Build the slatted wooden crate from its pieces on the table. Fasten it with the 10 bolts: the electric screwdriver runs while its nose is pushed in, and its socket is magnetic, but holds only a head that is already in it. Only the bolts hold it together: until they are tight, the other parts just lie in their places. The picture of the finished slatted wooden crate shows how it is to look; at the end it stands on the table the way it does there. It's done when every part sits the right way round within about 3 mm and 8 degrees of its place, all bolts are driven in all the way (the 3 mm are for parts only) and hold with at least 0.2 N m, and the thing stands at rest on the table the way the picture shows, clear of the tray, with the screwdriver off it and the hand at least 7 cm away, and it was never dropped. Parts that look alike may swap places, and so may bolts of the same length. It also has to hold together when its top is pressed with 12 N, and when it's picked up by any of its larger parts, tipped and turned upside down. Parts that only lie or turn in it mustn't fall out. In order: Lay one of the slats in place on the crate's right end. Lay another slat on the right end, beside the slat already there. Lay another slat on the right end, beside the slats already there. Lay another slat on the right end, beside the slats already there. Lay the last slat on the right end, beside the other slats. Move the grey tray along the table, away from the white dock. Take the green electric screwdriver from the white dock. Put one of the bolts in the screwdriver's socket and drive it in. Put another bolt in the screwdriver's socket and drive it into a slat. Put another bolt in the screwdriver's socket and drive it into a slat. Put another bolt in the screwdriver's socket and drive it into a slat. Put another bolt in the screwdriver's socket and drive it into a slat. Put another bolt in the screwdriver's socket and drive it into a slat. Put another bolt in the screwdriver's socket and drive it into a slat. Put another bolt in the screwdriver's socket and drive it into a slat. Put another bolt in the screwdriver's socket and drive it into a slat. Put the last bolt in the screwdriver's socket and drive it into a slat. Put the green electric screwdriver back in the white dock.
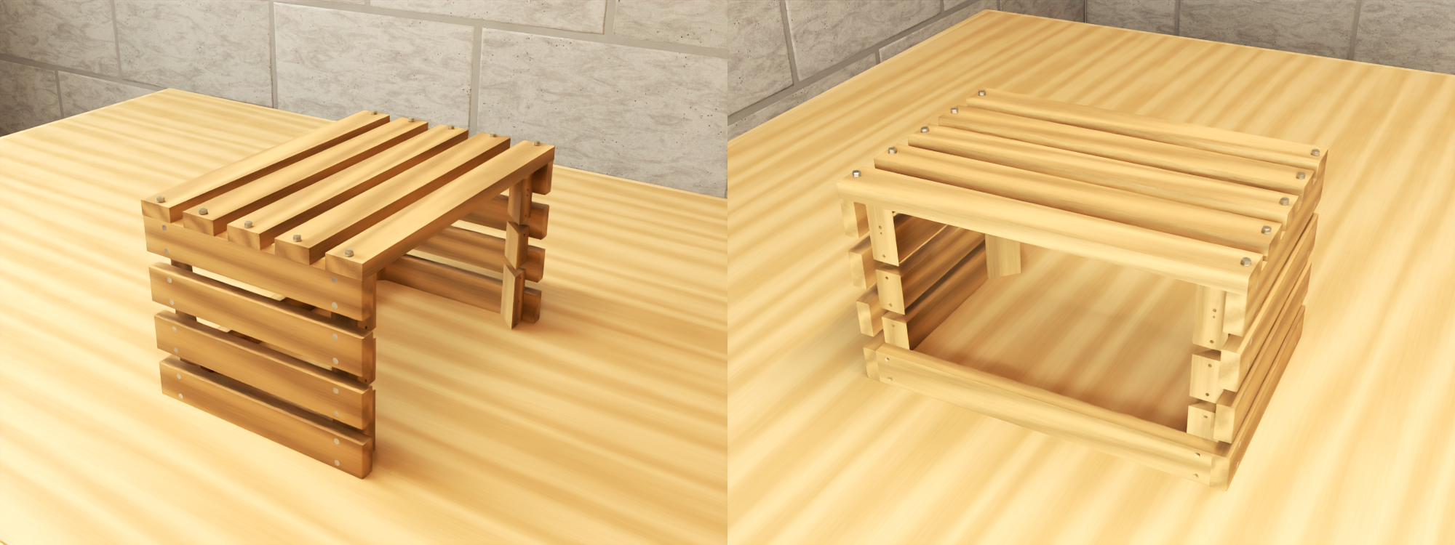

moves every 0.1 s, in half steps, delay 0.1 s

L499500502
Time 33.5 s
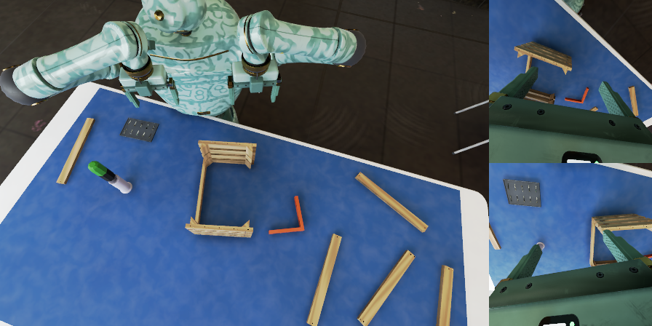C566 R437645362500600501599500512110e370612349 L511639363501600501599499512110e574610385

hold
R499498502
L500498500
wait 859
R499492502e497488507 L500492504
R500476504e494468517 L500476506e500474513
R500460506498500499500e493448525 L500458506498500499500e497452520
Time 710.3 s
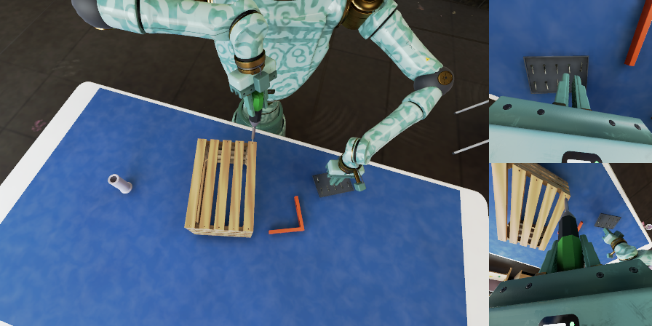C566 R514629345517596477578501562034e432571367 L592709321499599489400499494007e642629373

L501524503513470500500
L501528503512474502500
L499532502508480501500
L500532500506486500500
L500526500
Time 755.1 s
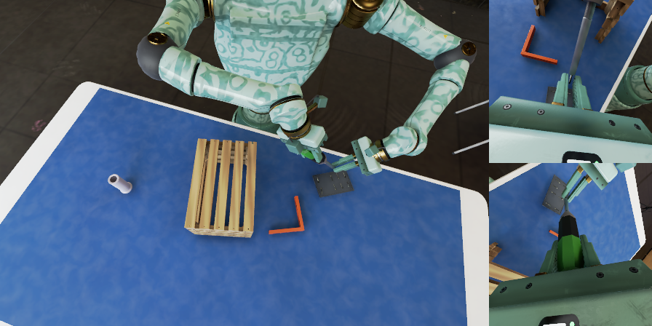C566 R552646320549586485570451448034e458591352 L581679326430571491486498599013e657619390

R499496502501500498500
L500498500
R497496501 L504494501
R495494502 L507490503
R490488503 L513490505501504498500
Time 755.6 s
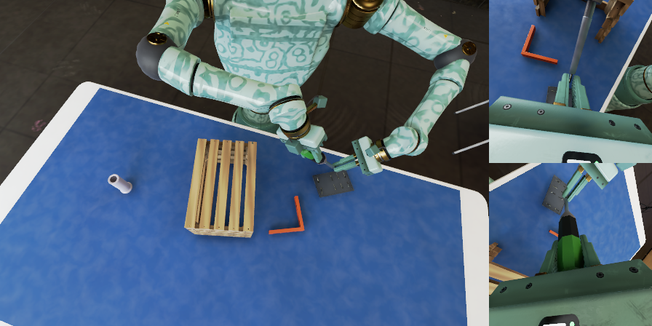C566 R552646320549586485570451448034e458591352 L582678326430571491486498599007e657618391

R484480503500500500500 L517492506500508496500
R474476505500502504500 L517500506501514492500
R466474511499502508500 L512510507500520487500
R460476517498502512500 L509518510499528485500
R454480521498502516500 L509524510499530485500
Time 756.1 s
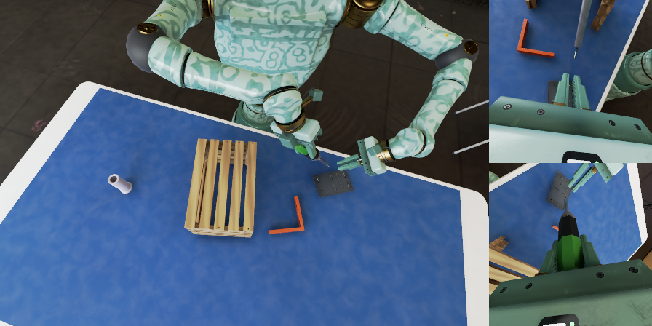C566 R544641322544589484572455447034e453585354 L586680328436577502501499600007e656617388

R452482525498502516500 L509528510500532483500
R452482527497504518500 L509528510498532482500
R451482529497504518500 L510528508496532482500
R451480529497502518500 L510528508496532483500
R451480529497502518500 L510528508494532483500
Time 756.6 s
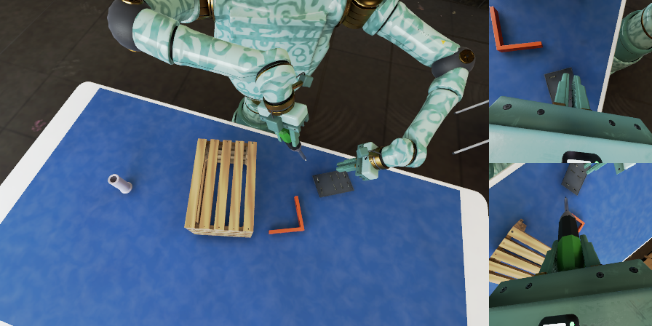C566 R531636329528594481577466446034e448574359 L588688330451586517531499595007e651618381

R452482527497504518500 L508528507494530483500
R451480529499504519500 L508528507493532485500
R450480531499504519500 L511528506491532484500
R451480529499504521500 L509526505490530486500
R451480529499502521500 L509528505490532486500
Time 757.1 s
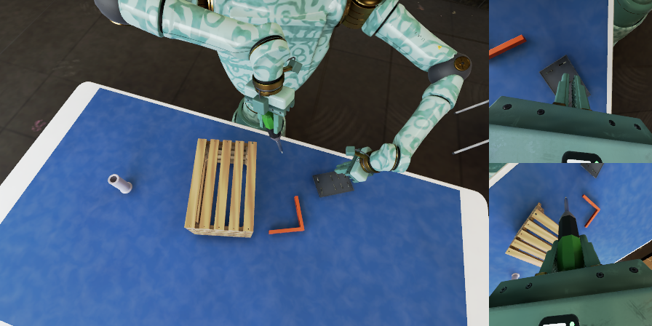C566 R518631336510597479581480444034e445564365 L591696332470593522557499582007e647618376

R451480529499502519500 L509528503488532485500
R451482529497504518500 L509528503488532487500
R449484528497504520500 L509526503488532487500
R451486529499504521500 L509526503487530489500
R456494526500502517500 L510526502486530491500
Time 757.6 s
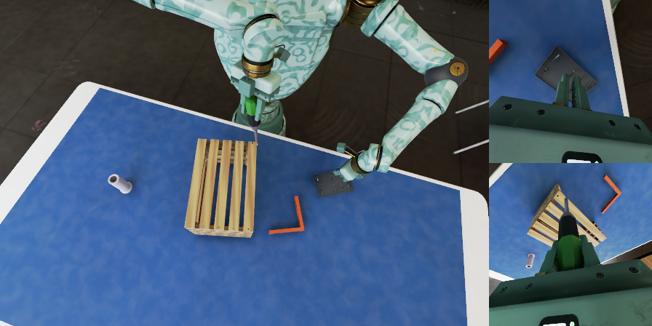C566 R505627344492597478582494442034e443556372 L594704333487598518578499562007e644619373

R462504522501502515500 L507528503485532490500
R470508517500502513500 L508526501485532490500
R481510510499502508500 L508526501486530493500
R492508505 L506528500485528494500
R497504503 L506532502487524495500
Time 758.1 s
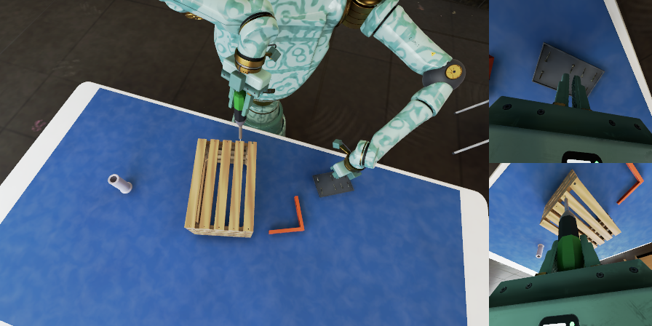C566 R499629347483596477581501441034e443553374 L596711333497600507592499540007e644620372

R499500504 L504532501491516497500
L502530501494510498500
L502526501496506499500
L500518500
L499510502
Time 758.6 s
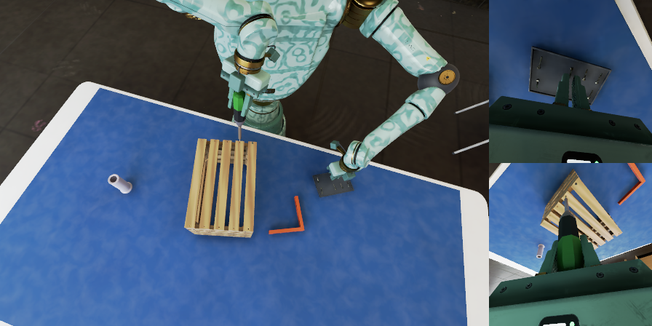C566 R499630347483596478581501441034e443554374 L597720333500600501596499528007e643624372

R500498500
hold
hold
R501496503499500502500
hold
